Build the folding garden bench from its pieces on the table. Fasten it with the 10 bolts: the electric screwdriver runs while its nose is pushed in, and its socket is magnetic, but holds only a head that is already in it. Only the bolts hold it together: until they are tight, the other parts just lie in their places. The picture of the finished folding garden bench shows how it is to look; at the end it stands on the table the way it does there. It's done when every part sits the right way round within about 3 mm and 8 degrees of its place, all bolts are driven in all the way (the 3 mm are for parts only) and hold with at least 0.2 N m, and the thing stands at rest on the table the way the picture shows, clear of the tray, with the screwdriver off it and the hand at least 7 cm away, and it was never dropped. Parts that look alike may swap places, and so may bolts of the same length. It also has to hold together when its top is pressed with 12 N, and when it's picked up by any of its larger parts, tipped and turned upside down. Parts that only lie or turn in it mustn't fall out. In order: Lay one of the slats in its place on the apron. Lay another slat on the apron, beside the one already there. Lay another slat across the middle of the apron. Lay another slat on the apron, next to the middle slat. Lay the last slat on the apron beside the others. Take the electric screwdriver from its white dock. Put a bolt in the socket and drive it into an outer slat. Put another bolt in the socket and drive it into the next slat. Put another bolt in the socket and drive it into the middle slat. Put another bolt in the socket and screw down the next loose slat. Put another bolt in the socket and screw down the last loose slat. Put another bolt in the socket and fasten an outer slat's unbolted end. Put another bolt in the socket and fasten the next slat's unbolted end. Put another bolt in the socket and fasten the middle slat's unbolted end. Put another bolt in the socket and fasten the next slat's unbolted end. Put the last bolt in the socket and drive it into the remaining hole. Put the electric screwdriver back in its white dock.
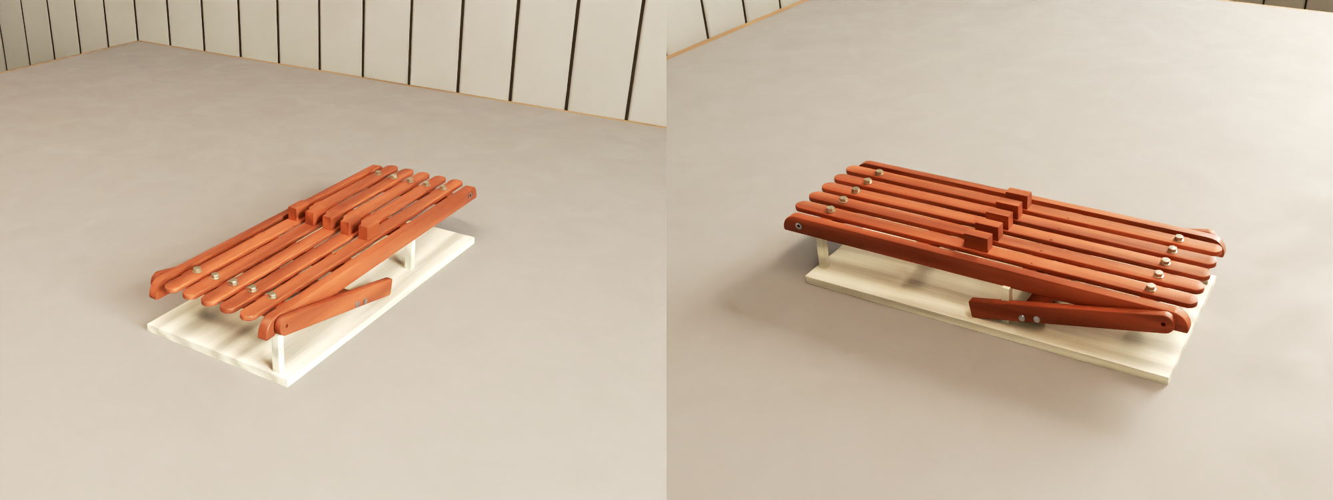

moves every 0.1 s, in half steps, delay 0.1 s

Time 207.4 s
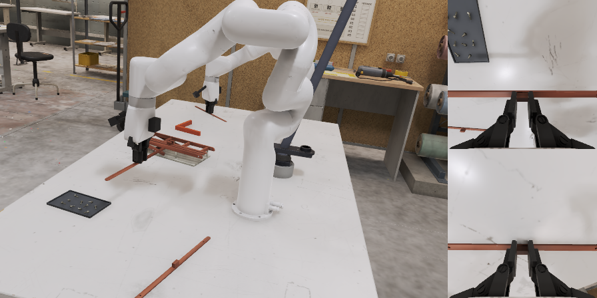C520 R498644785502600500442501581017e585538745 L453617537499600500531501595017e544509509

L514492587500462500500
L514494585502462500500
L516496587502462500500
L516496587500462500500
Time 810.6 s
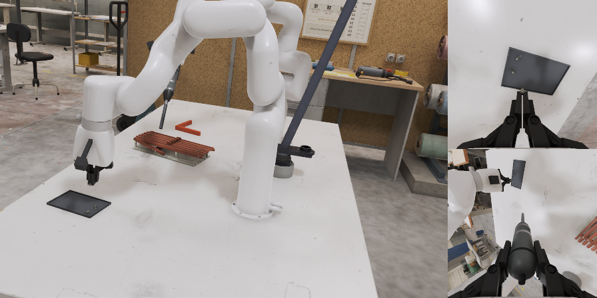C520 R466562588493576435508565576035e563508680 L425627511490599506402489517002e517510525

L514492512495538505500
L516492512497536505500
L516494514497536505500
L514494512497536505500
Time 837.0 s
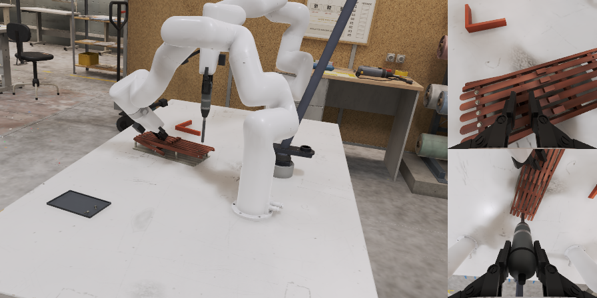C520 R495578613500600498511502599035e572507688 L455632630548570552573501431020e503527559

hold
hold
hold
hold
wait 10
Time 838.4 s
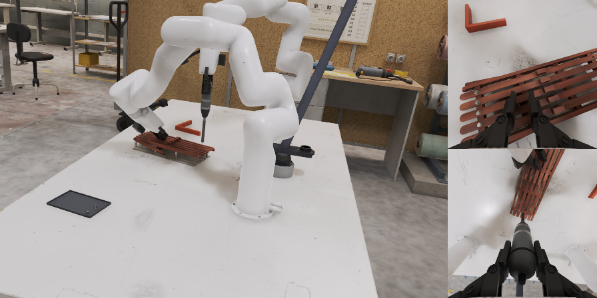C520 R495578613500600498511502599035e572507688 L455632630548570552573501431020e503527559

hold
hold
hold
hold
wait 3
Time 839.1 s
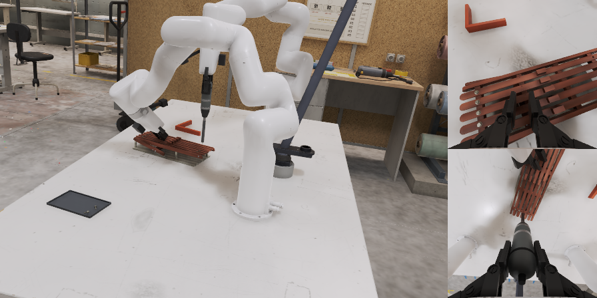C520 R495578613500600498511502599035e572507688 L455632630548570552573501431020e503527559

R498500500
R498508500
R498518502
R500520502
R500514502
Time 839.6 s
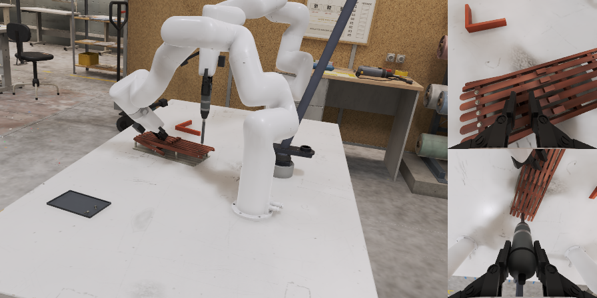C520 R495582613500600499511501599035e572507688 L455632630548570552573501431020e503527559

R500508500
R500506500
R500504500
R500502500
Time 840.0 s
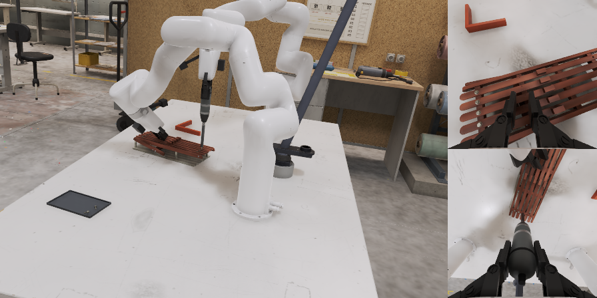C520 R495584613500600499511501599035e572507688 L455632630548570552573501431020e503527559

R500502500
R498502498
hold
R500498500
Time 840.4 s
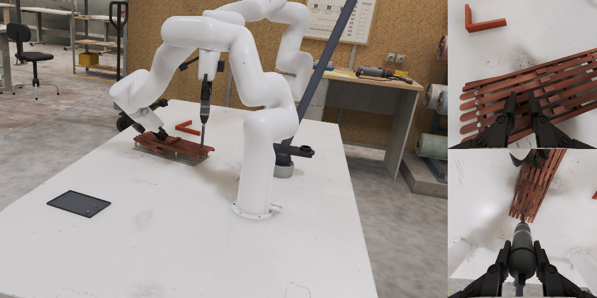C520 R495585613500600499511501599035e571507687 L455632630548570552573501431020e503527559

hold
hold
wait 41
R500500500
R498502500
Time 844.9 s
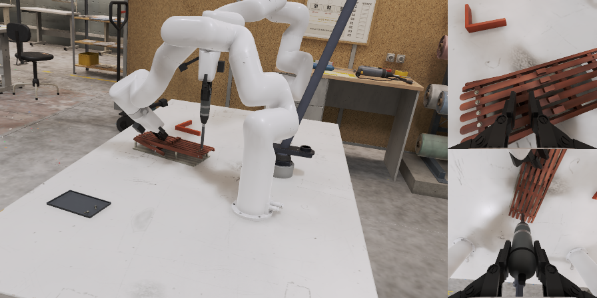C520 R495584613500600499511501599035e571507687 L455632630548570552573501431020e503527559

hold
R500502500
hold
hold
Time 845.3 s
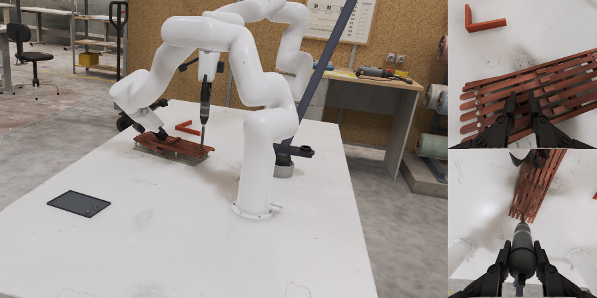C520 R495585613500600499511501599035e571507687 L455632630548570552573501431020e503527559

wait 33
R500502500
R500506500
R500508500
R500512500
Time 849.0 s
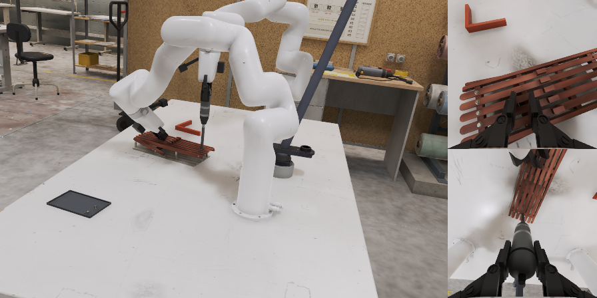C520 R495585613500600499511501599035e571507687 L455632630548570552573501431020e503527559

R500512500
hold
R500510502
hold
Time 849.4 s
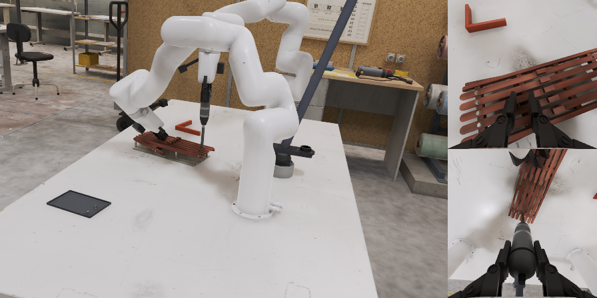C520 R495586613500600499511501599035e571507687 L455632630548570552573501431020e503527559

hold
R500510500
hold
hold
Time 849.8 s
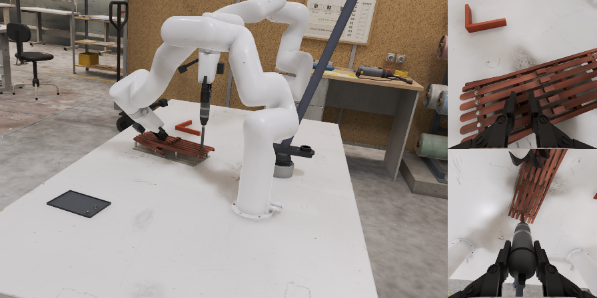C520 R495586613500600499511501599035e571507687 L455632630548570552573501431020e503527559

hold
hold
R500510500
hold
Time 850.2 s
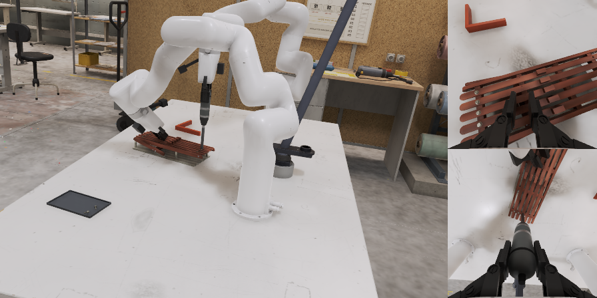C520 R495586613500600499511501599035e571507687 L455632630548570552573501431020e503527559

hold
hold
R500510502
hold
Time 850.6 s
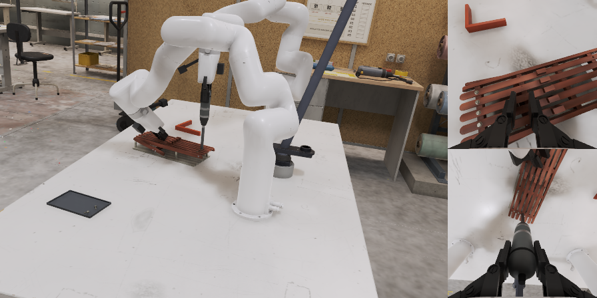C520 R495587613501600499511501599035e571507687 L455632630548570552573501431020e503527559

hold
hold
R500510500
hold
